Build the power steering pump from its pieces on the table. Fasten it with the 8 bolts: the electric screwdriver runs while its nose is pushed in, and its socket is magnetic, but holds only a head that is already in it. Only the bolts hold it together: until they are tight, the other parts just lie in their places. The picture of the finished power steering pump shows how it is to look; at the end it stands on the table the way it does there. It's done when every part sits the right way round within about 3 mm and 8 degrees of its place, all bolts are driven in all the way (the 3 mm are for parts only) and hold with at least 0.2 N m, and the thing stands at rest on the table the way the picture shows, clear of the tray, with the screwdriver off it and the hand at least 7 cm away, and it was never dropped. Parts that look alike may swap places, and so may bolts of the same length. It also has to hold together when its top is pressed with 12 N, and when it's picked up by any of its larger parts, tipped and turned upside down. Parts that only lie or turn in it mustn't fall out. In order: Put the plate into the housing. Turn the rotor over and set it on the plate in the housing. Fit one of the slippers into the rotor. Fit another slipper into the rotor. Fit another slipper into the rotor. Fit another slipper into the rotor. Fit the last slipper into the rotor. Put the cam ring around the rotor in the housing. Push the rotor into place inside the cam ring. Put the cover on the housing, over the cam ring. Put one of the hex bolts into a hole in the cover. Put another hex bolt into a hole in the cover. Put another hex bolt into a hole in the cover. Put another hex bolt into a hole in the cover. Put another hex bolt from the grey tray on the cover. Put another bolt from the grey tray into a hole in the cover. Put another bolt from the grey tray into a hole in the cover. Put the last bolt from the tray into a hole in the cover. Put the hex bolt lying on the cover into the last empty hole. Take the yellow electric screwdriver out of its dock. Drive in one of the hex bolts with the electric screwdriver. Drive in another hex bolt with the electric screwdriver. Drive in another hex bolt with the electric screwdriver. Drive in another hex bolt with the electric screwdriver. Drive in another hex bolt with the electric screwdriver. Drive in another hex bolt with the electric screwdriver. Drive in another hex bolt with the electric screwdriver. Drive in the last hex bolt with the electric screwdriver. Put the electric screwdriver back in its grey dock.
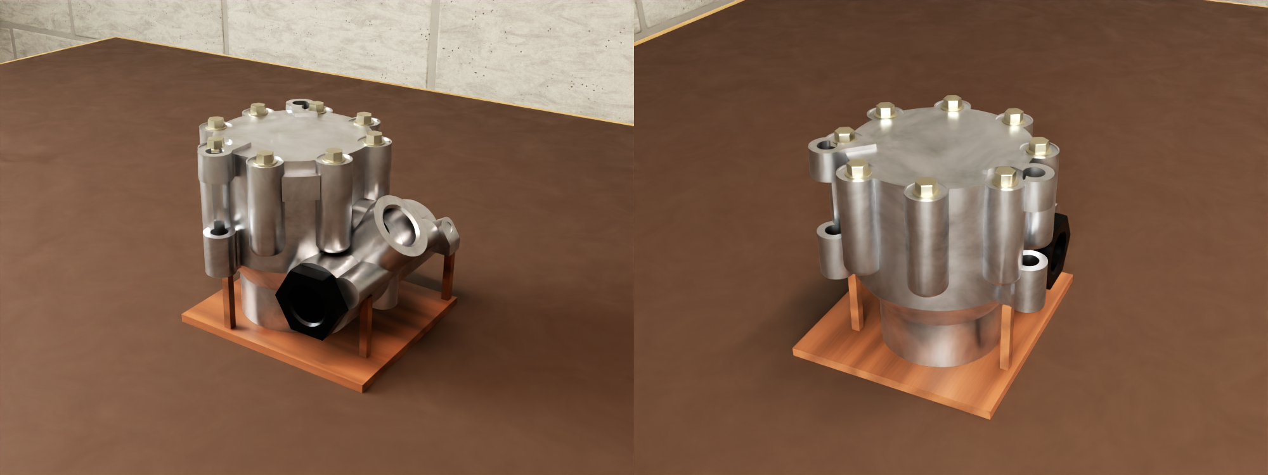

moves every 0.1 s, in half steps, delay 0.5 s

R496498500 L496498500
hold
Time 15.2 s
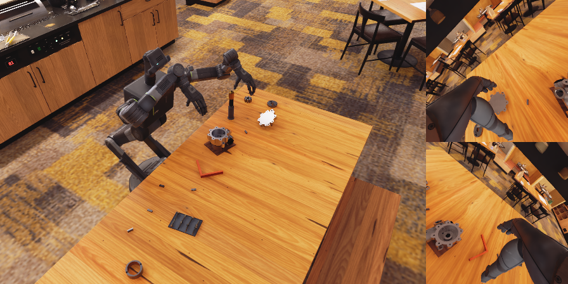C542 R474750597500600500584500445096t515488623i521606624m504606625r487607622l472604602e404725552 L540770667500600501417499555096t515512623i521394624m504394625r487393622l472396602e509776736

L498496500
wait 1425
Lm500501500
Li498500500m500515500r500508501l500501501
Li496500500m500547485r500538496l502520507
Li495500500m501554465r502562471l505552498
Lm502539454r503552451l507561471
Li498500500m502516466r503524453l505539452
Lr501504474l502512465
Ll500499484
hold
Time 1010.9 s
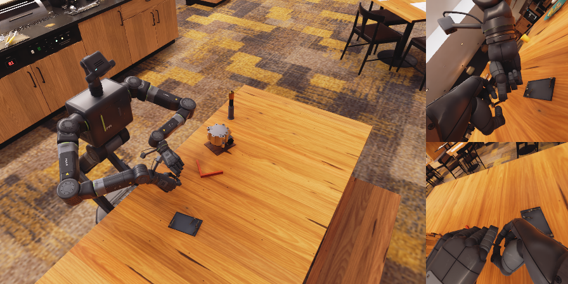C542 R449800518524557578574541447000t517538606i519553607m507545562r490543556l478542551e342766470 L452798519549583473466547582008t518469606i518436608m506457574r490460566l479461559e456770624

Li501505500
Li501505500
Lt500499500i501505500
Lt500498500i500505499
Lt500497500i500505499
Lt500501499i500501499
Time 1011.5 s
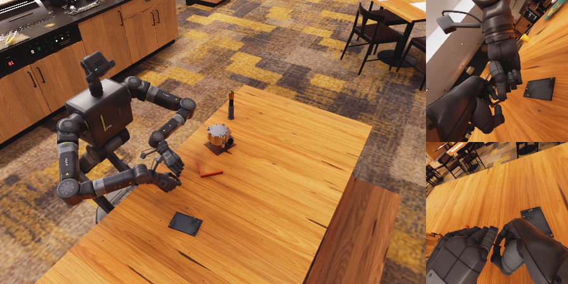C542 R449800518524557578574541447000t517538606i519553607m507545562r490543556l478542551e342766470 L452798519549583473466547582001t518465606i518441608m506457574r490460566l479461559e456770624

Lt500498498i501503498m500500498r500500498l500500499
Lt500497497i501504497m500500497r500500497l500500497
Lm500500497r500500497l501500497
Lt500496499m500500497r500500497
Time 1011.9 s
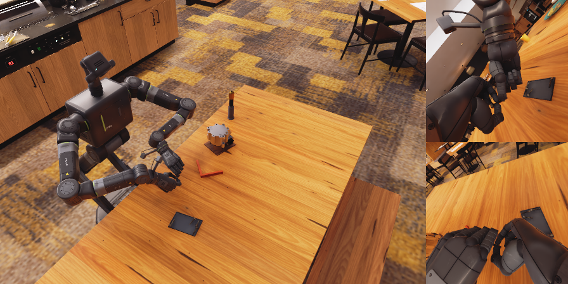C542 R449800518524557578574541447000t517538606i519553607m507545562r490543556l478542551e342766470 L452798519549583473466547582000t518464606i519446608m506457574r490460566l479461559e456770624

Lm500500497r500500497l501499498
Lm500500497r500500497l500500498
Li500504499m500500497r500500497l500500498
Lm500500497r500499497l500500498
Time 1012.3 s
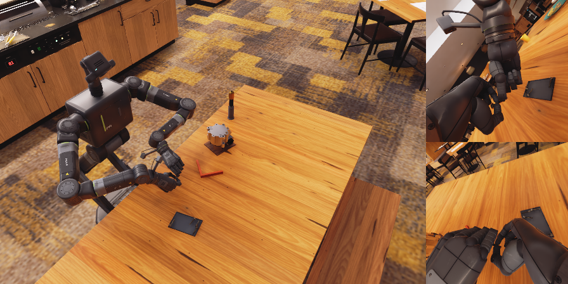C542 R449800518524557578574541447000t517538606i519553607m507545562r490543556l478542551e342766470 L452798519549583473466547582000t518463605i519447607m507457572r490460564l479461557e456770624

Li501505498m500500497l500499498
Lt500496498m500500497r500499498l500499498
Lm500499498
Lr499499499l500499499
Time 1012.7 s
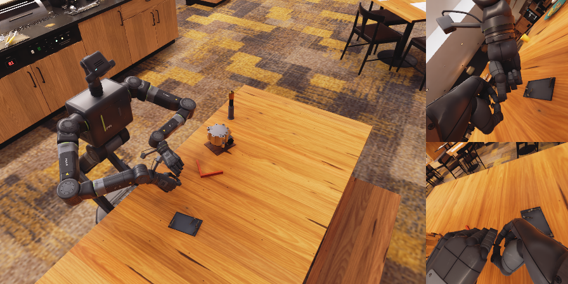C542 R449800518524557578574541447000t517538606i519553607m507545562r490543556l478542551e342766470 L452798519549583473466547582000t518463606i519447607m507457568r490460560l479460555e456770624

Lm500499499r499499499
hold
Lr500499499
hold
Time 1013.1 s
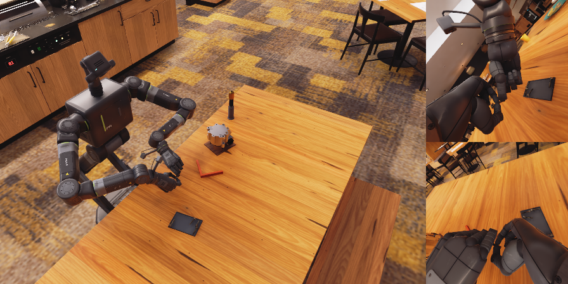C542 R449800518524557578574541447000t517538606i519553607m507545562r490543556l478542551e342767470 L452798519549583473466547582000t518463606i519447608m507456564r490459557l479459552e456770624

Lr500499499
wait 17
Lt501496498
hold
hold
hold
hold
hold
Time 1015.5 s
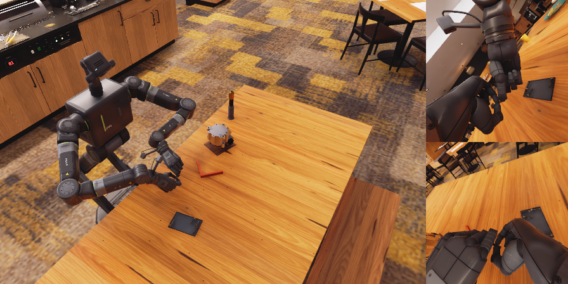C542 R449800518524557578574541447000t517538606i519553607m507545562r490543556l478542551e342767470 L452798519549583473466547582000t518463606i519447608m507455563r490457556l478459551e456770624

Li501505497
hold
hold
hold
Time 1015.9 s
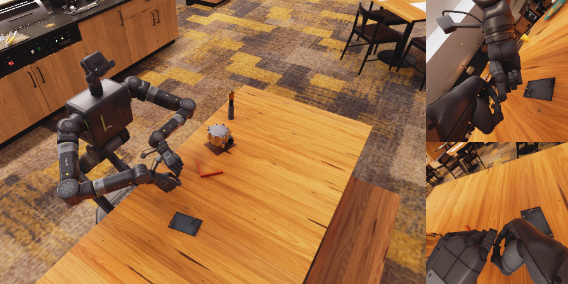C542 R449800518524557578574541447000t517538606i519553607m507545562r490543556l478542551e342767470 L452798519549583473466547582000t518463606i519448608m507455563r490457556l478459551e456770624

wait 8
Lt500496498
hold
hold
hold
hold
Rt500501500i500498499
Rt500499500i500501500
hold
Rt500498500i500502500
Rt500496500i499505500m500500502r500499501l500499501
Rt500493501i499509500m500499506r500500503
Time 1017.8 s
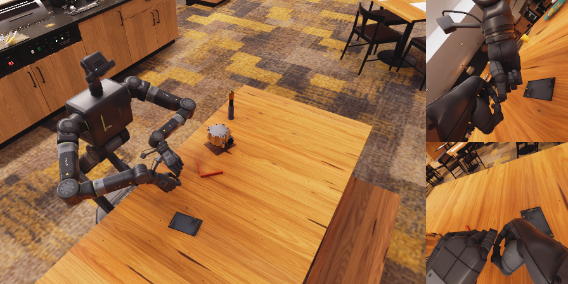C542 R449800518524557578574541447000t517537606i519553607m507545562r490543556l478542551e342767470 L452798519549583473466547582000t518463606i519448608m507455563r490457556l478459551e456770624

Rt500495500m500498507r500499504l500499504
Rm499499507r500498507l500499503
Rm499500505l501499506
Rm500501504r500499505l500500503
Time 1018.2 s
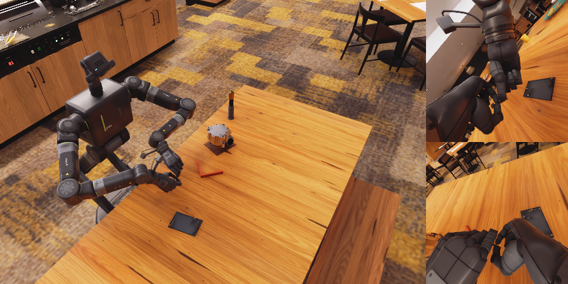C542 R449800518524557578574541447000t517536607i519555607m507545563r490543556l478542551e342766470 L452798519549583473466547582000t518463606i519448608m507455563r490457556l478459551e456770624

Rm500500502r500500502l500500503
Rr500500501l500500502
R498496500m500500501r500500501l501499502
R498494498
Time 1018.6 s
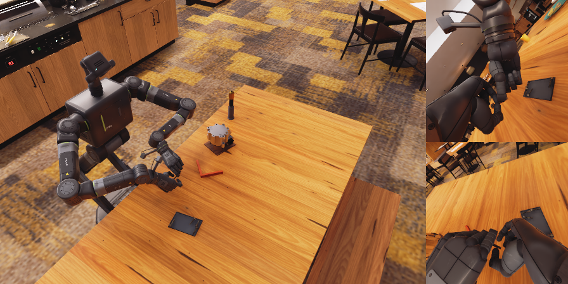C542 R449800518524557578574541447008t517530607i518563607m506543571r490541562l478540555e342766470 L452798519549583473466547582000t518463606i519448608m507455563r490457556l478459551e456770624

R494488490
R493482482
R489472469 L496492504
R486466459 L492486508
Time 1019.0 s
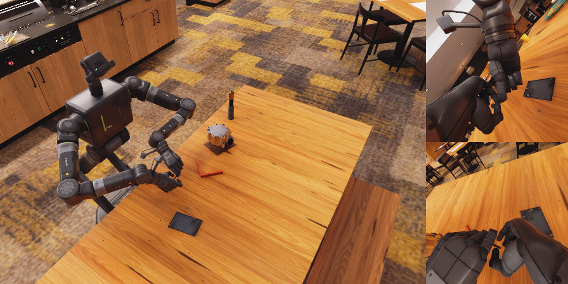C542 R449800518524557578574541447008t517530607i518563607m506543574r490540566l479539559e342766470 L452798519549583473466547582000t518463606i519448608m507455563r490457556l478459551e456770624

R476466455494496500500e474474489 L503486518504498500500
R466470456486492499500 L524496533508498498500
R454472458480488501500 L548504550512498497500e516476547
R442470453474484501500 L559510563514498495500
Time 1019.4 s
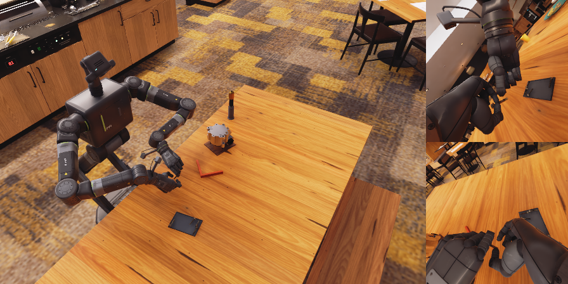C542 R447797514524557578574541447008t517530607i518563607m506543574r490540566l479539560e340765469 L452798519549583473466547582000t518463606i519448608m507455563r490457556l478459551e456770624

R434466447470482501500 L567508571516498495500
R433464443468482501500 L567508573518498495500
R431464441468482501500 L565508575518498493500e509470570
R427466441466480500500 L562508579518498493500
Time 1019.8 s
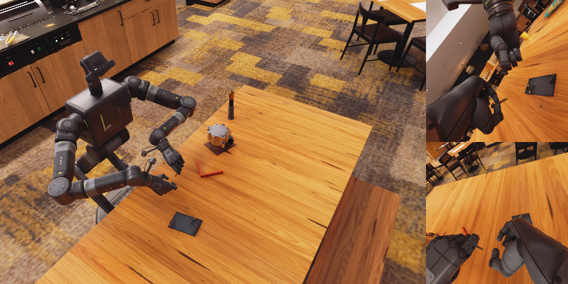C542 R441791505521563575577537447008t517530607i518563607m506543574r490540566l479539560e334760467 L455797525550583478466543584000t518463606i519448608m507455563r490457556l478459551e458767628

R427466441466480500500 L562504583518498493500
R427466443468480501500 L562504583518500495500
R427462441468480501500 L562502585518500493500e493472574
R427464441466480500500 L558502587516500493500
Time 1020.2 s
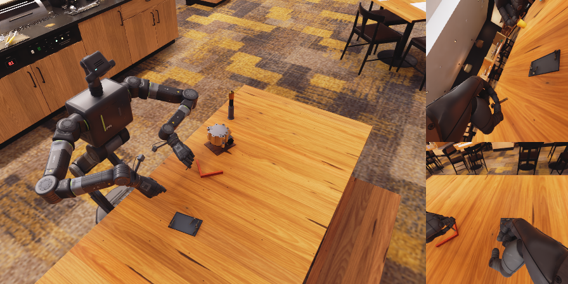C542 R428785493513577562583526450008t517530607i518563607m506543574r490540566l479539560e323754465 L469799539554583488466534588000t518463606i519448608m507455563r490457556l478459551e460763642

R427464441466480500500 L554500589516498493500
R429466441468480501500 L554500589516500493500
R429468441468480501500 L554496589516500493500e481472567
R431468441468482501500 L552492592516500491500
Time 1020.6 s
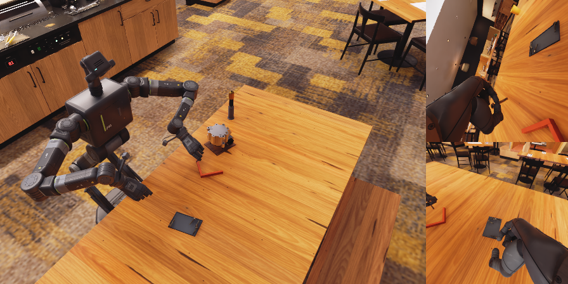C542 R413780481506589544589515457008t517530607i518563607m506543574r490540566l479539560e311749465 L481800555558581499467525591000t518463606i519448608m507455563r490457556l478459551e460758656

R434470445470482501500 L548490592516500491500
R440472451472484501500 L548490592518500491500
R450478460478486501500 L548490592518500491500
R461482468482490499500 L548488592516500491500
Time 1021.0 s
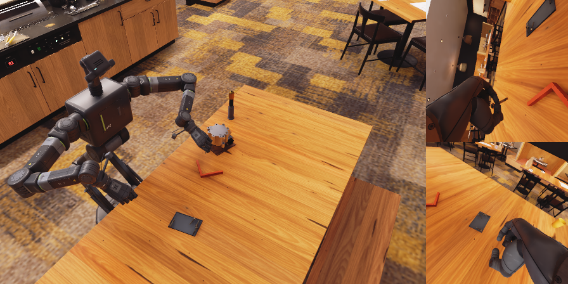C542 R399774468502597523594506467008t517530607i518563607m506543574r490540566l479539560e299746467 L492800573562578508468516594000t518463606i519448608m507455563r490457556l478459551e456753670

R477488481490494500500 L544490588514502493500
L538496578514502493500
L526510553510500494500
L513528527
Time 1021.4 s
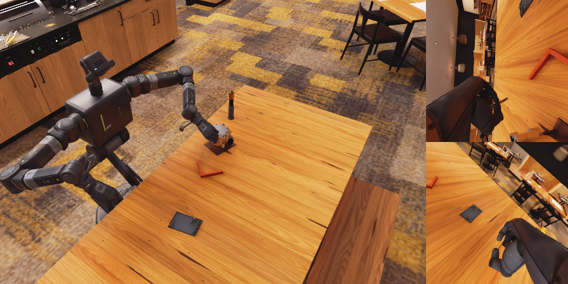C542 R387769457500600505597501476008t517530607i518563607m506543574r490540566l479539560e290744470 L502799591567572516469507595000t518463606i519448608m507455563r490457556l478459551e451749683

L504530508502500498500
hold
R500498500 L498502500
hold
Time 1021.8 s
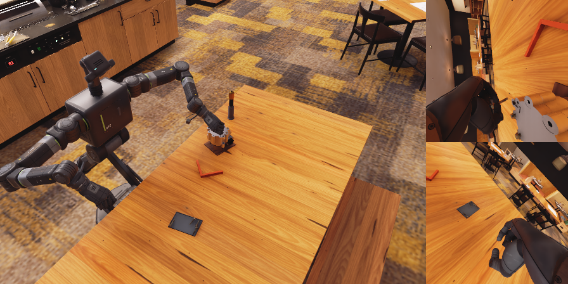C542 R384767454501600500598500479008t517530607i518563607m506543574r490540566l479539560e287743471 L509798606571567522470500595000t518463606i519448608m507455563r490457556l478459551e445748691

hold
hold
hold
hold
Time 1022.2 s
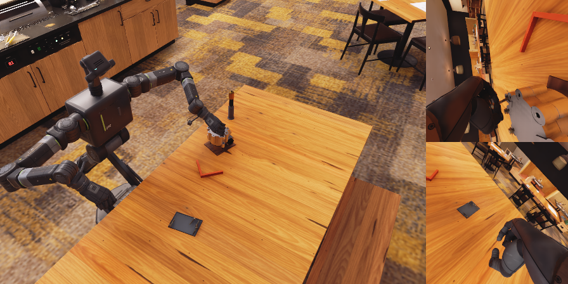C542 R384768454500600500598500479008t517530607i518563607m506543574r490540566l479539560e288743471 L510802607571566523470499595000t518463606i519448608m507455563r490457556l478459551e445749691

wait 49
L500500500500500494500
L498504498501500486500
L496506498501502486500
L496506500
hold
L500504502
hold
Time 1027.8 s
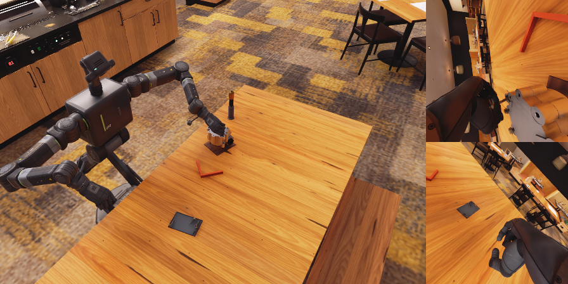C542 R384768454500600500598500479008t517530607i518563607m506543574r490540566l479539560e288743471 L510802607573565523470500595000t518463606i519448608m507455563r490457556l478459551e445749691

L502502500
L502502500
L504502502
hold
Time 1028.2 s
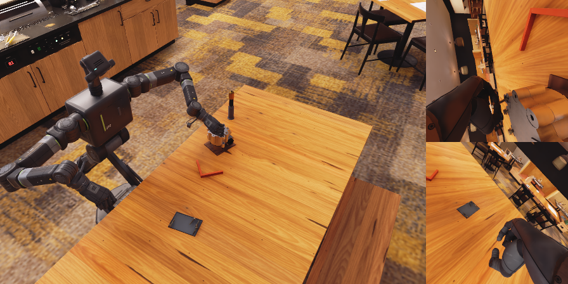C542 R384768454500600500598500479008t517530607i518563607m506543574r490540566l479539560e288743471 L509803607576561523471501596000t518463606i519448608m507455563r490457556l478459551e444750691

hold
hold
hold
hold
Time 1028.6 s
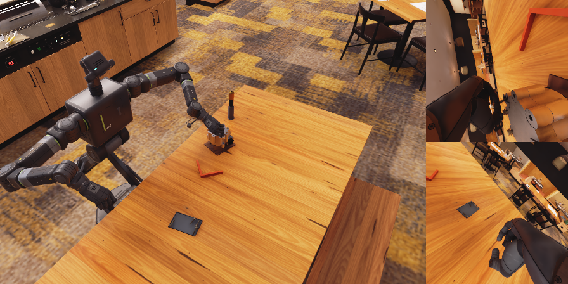C542 R384768454500600500598500479008t517530607i518563607m506543574r490540566l479539560e288743471 L510804607576561522471501596000t518463606i519448608m507455563r490457556l478459551e444750691

hold
hold
hold
hold
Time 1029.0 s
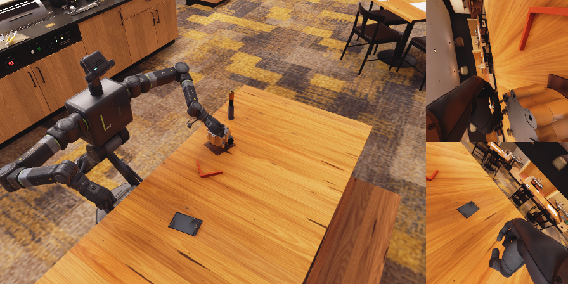C542 R384768454500600500598500479008t517530607i518563607m506543574r490540566l479539560e288743471 L510804607576561522471501596000t518463606i519448608m507455563r490457556l478459551e444750691

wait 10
L498498500502500492500e504496494
L496500498507500482500
L492500496509500472500
L490500498509500468500
L488500497510500466500
L488500497510500466500
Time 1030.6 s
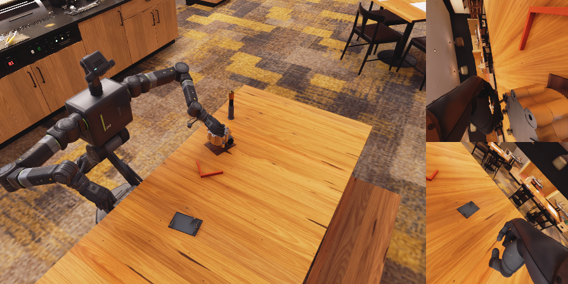C542 R384768454500600500598500479008t517530607i518563607m506543574r490540566l479539560e288743471 L510804608577560523471501596000t518463606i519448608m507455563r490457556l478459551e445750691

L488502497510500466500
L490502500509500468500
L492504498507500476500
L494506498505500484500
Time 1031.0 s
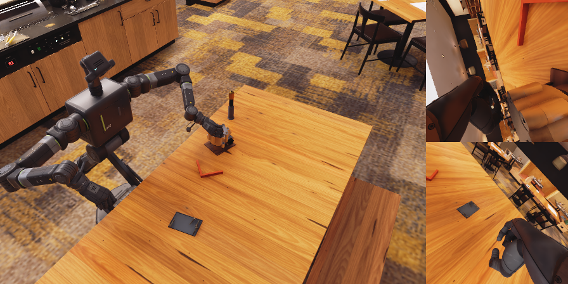C542 R384768454500600500598500479008t517530607i518563607m506543574r490540566l479539560e288743471 L509803607587542526471500596000t518463606i519448608m507455563r490457556l478459551e446753689

L498506500502500492500
L498508502502500496500
L500506502
L500506500t500496499
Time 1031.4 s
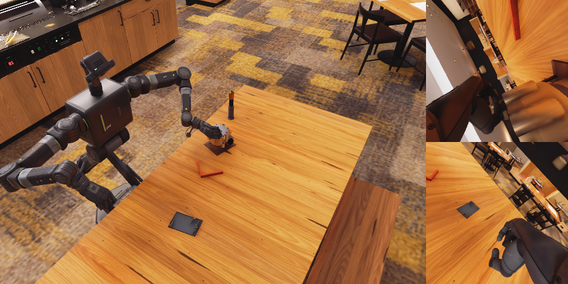C542 R384768454500600500598500479008t517530607i518563607m506543574r490540566l479539560e288743471 L507803606594522528471501596000t518463606i519448608m507455563r490457556l478459551e447757687

hold
hold
hold
hold
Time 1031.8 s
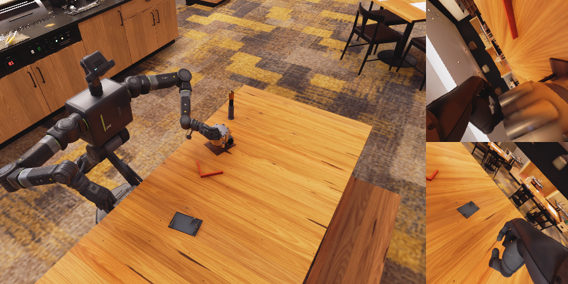C542 R384768454500600500598500479008t517530607i518563607m506543574r490540566l479539560e288743471 L507804606594517528471500596000t518463606i519448608m507455563r490457556l478459551e447758686

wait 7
L500500502
hold
hold
hold
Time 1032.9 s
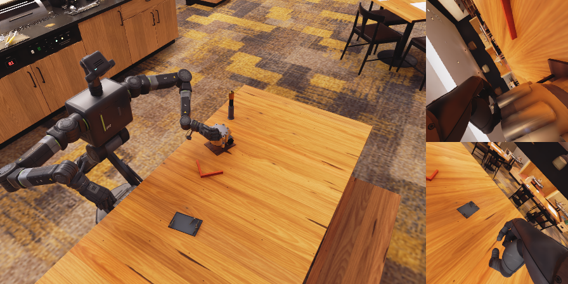C542 R384768454500600500598500479008t517530607i518563607m506543574r490540566l479539560e288743471 L507805606594518528471500596000t518463606i519448608m507455563r490457556l478459551e447759685

hold
hold
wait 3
Lt500496498
hold
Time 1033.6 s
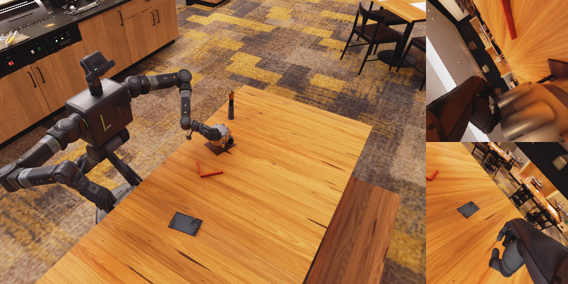C542 R384768454500600500598500479008t517530607i518563607m506543574r490540566l479539560e288743471 L507805606594518528471500596000t518463606i519448608m507455563r490457556l478459551e447759685

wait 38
Lt501496498
hold
hold
hold
hold
hold
hold
hold
hold
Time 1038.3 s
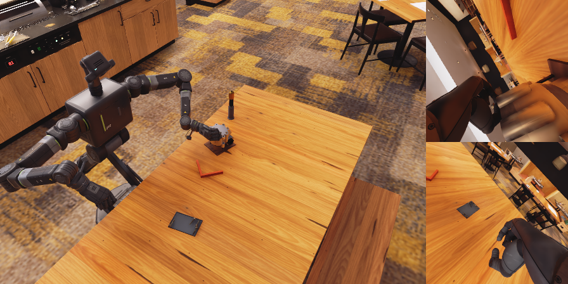C542 R384768454500600500598500479008t517530607i518563607m506543574r490540566l479539560e288743471 L507805606594518528471500596000t518463606i519448608m507455563r490457556l478459551e447759685

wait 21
Lt500496498
hold
hold
hold
hold
hold
hold
hold
hold
hold
R502500502t500503500i500498501 Lt500497498i500504498
R516514507t500502499i500498500m500500499r500500499 Lt500499499i500501499
R533530514502502500500t500505498i500496498m500500497r500500497l500500498 Lt500501500i500499500
R551546518506502500500t501505498i501496498m500500497l501500497 Lt500501500i500498500
R561554521508504502500m500500497r500500497e545510484 L500498500t500502500i500498500
R567562523508504502500m500500497r500500497l501500497 L496496498t500503500i500497500
R569562525506504500500t499496502i499502502m500500502r500500502l500500502 L492490498t500506501i499492500m500501503r500501502l500501502
R571568527506502500500t499496502i499503502m500500505r500500502 L484486497t500506501i499492500m500501506r500503503l500501504
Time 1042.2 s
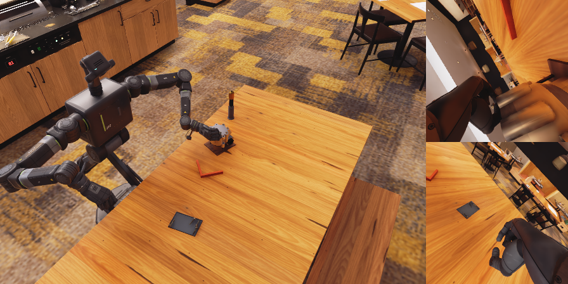C542 R387770455500600501598500479004t517533606i518561607m506543573r490540565l479539559e290744470 L507805606594518528471500596000t518463606i519447608m507455563r490457556l478459551e447759685

R573566529506502500500m500500502e565524485 L480474495t500503500m500500506r500502506l500501503
R575564529506504502500m500500502r500500502 L478466493t500499500m500500506r500501504l501501505e500496506
R577562532506504502500l500500501 L478464495t500499500m500500505
R575558531506504500500 L486468497m500500504r500500502l501501504
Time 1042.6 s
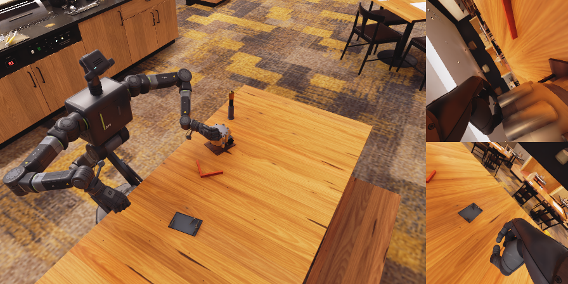C542 R400782460499600506597502476000t518536605i519559607m506543570r490540562l479539556e300747467 L506804606594518528471500596003t518467606i519443608m507456564r490458556l478459552e447758685

R571570533508504500500 Lr500500502l500500502
R571566529506504500500 Lr500500502
R573564529506504500500 Lr500500502
R571562527506504500500 Lr500500502
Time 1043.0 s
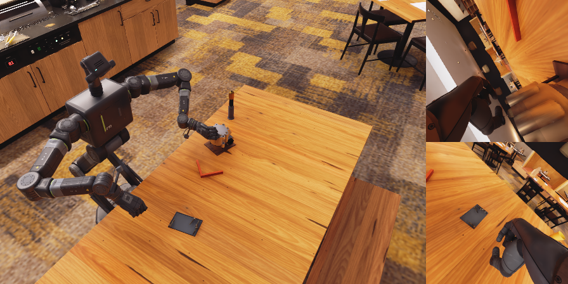C542 R414795465498599511597505475004t517533606i518561608m507543574r490540566l479539559e313751465 L502798605594518528471500596007t518469607i518437608m507456572r490460562l479461557e447757686

R569564527508504500500
R565564527506504500500
R559566527506502500500
R541568526504502500500
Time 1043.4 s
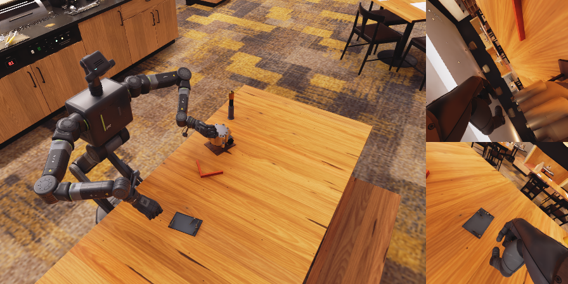C542 R429808471497599516596507473004t517533607i518561608m507543574r490540566l479539560e328758466 L502797605594518528471500596008t518469607i518437608m507456574r490460564l479461559e447756687

R521568523
R505558516
R499546512
R498526506
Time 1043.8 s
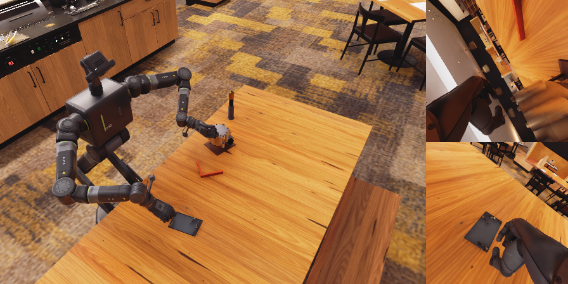C542 R442821477496598521595510471004t517533607i518561608m507543574r490540566l479539560e342765470 L502797605594518528471500596008t518469607i518437608m507456574r490460566l479461559e447756687

hold
hold
hold
hold
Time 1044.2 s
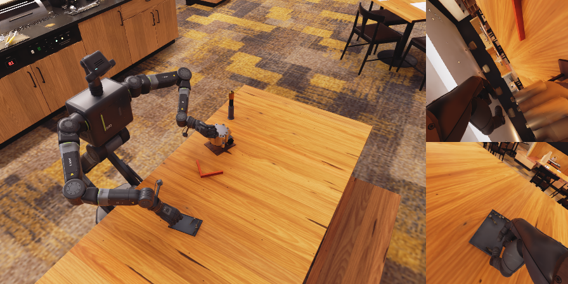C542 R445833481496597522595510471004t517533607i518561608m507543574r490540566l479539560e346771473 L502797605594518528471500596008t518469607i518437608m507456574r490460566l479461559e447756687

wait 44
R496500500
R496510500500508500500
R494522502500516500500
R494528504500518500500
R494528504500516500500
R494522502500512500500
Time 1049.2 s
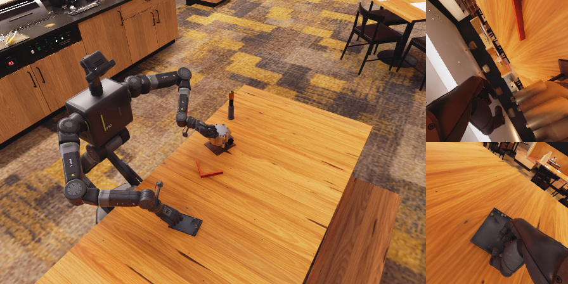C542 R445835481497598522595510471004t517533607i518561608m506543574r490540566l479539560e346772473 L502797605594518528471500596008t518469607i518437608m507456574r490460566l479461559e447756687

R496518502e502504502
hold
hold
R498502500
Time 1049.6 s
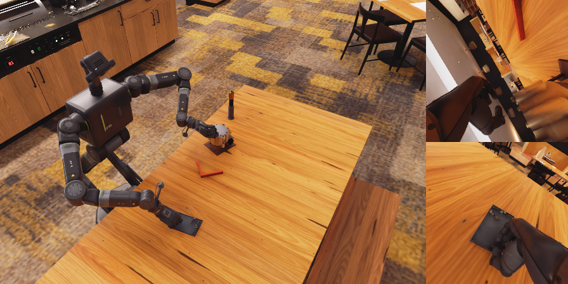C542 R444839481498598522592510462004t517533607i518561608m506543574r490540566l479539560e345774474 L502797605594518528471500596008t518469607i518437608m507456574r490460566l479461559e447756687

Rt500504501i500495500
hold
Ri501495500
Ri501495500
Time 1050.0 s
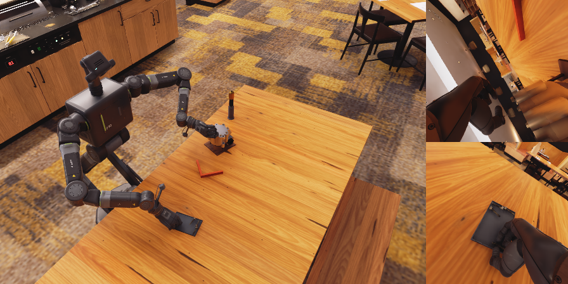C542 R444842481499598522590510458004t517533606i518561608m506543574r490540566l479539560e345775474 L502797605594518528471500596008t518469607i518437608m507456574r490460566l479461559e447756687

Rt500501500i501495499
Rt500501500i500496499
Rt500498500i500499499
Rt500501499i500497498m500501498r500500499l500500499
Rt501503498i501496497m500500497r500500497l500500497
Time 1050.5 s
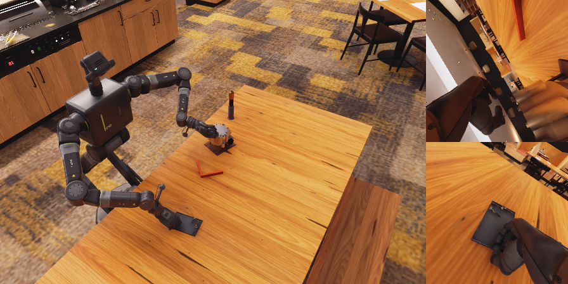C542 R444842481499598522590510458000t517537606i519556608m507543574r490540566l479539560e345775474 L502797605594518528471500596008t518469607i518437608m507456574r490460566l479461559e447756687

Rm500500497l501500497
Rt500503499i501496498m500500497r500500497
R498502500m500500497r500500497l501501497
Rm500500497
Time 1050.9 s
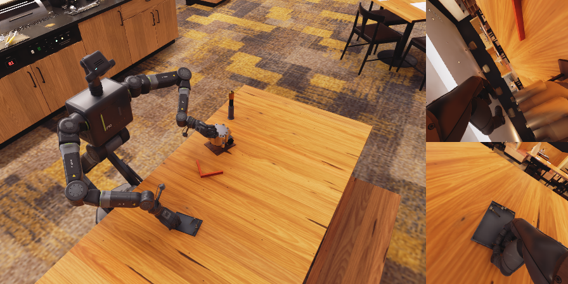C542 R444842481499598522590510458000t518537605i519553608m507543574r490540566l479539560e345775474 L502797605594518528471500596008t518469607i518437608m507456574r490460566l479461559e447757687

Rm500500497r500500497l500500498
Rm500500497r500500497l500500498
Rm500500497l500500498
Rm500500497r499501498l500501498
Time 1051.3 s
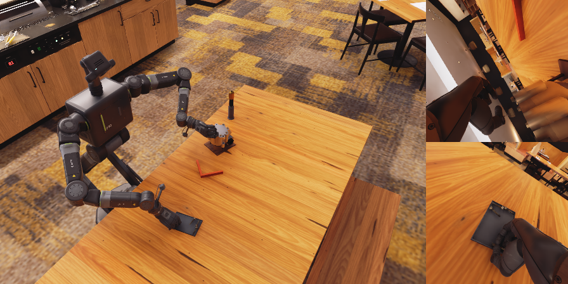C542 R444842481499598522590510458000t518537605i519553608m507544570r491540562l479539556e345775474 L502797605594518528471500596008t518469607i518437608m507456574r490460566l479461559e447756687

hold
Rm500501498
Rr500501499l500501499
Rm500501499
